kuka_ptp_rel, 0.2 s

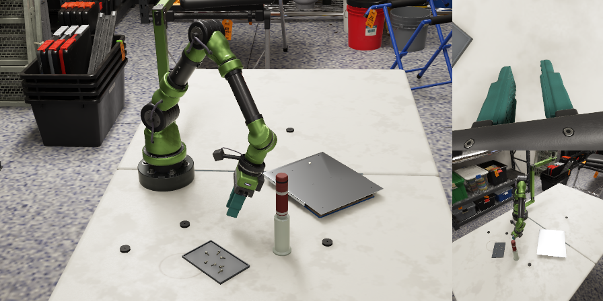R joints 20 29 -20 113 -26 65 -58, 229 -245 55, -37 -5 -93, -13 99 -1, 30. Camera 422 -1718 1019, -12 87 -47, 99 11 -4

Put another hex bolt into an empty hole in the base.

PTP_REL {A1 4.71, A2 0.24, A3 -0.84, A4 -0.86, A5 4.50, A6 -1.19, A7 -0.18}
